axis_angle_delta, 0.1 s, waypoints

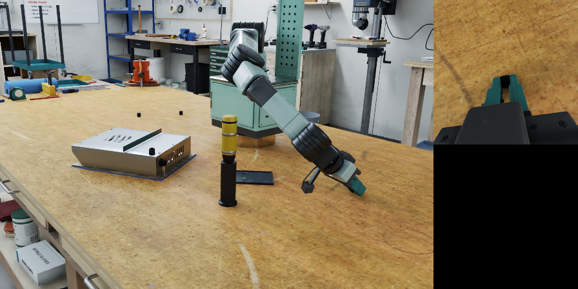R 128 548 779, -73 16 -66, 22 98 0, 15. Camera 1094 1133 1217, -61 -74 -29, -78 63 1

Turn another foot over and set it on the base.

position: 0.0 0.0 0.3; rotation: 0.00 -0.07 -1.00 0.6; gripper: 0.0
